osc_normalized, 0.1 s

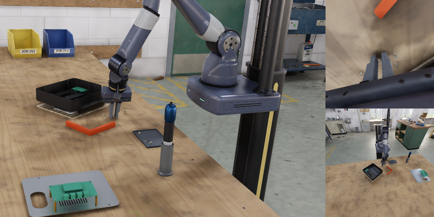R 487 -58 17, 0 -24 -97, 100 -1 0, 11. Base. Camera 1008 1575 664, -39 -86 -33, -92 38 8

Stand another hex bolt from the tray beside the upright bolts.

[-0.001, -0.001, 0.014, 0.000, 0.000, 0.000, 0.80, 0.000, 0.000, 0.000]
